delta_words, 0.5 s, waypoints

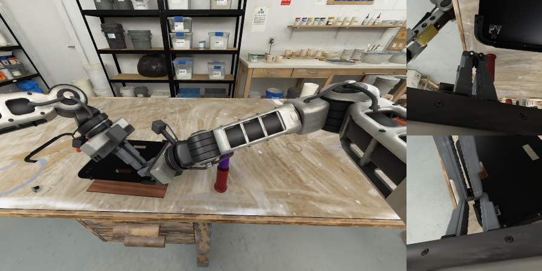R -165 317 262, -79 57 20, 24 0 97, 18. L -181 296 266, 56 82 -13, 24 -2 97, 8. Base. Head -11 37. Camera 467, 0 60 80, 100 0 0

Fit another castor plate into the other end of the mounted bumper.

R right 0 tipaway 0 open 16 L right 0 close 1 B500500500
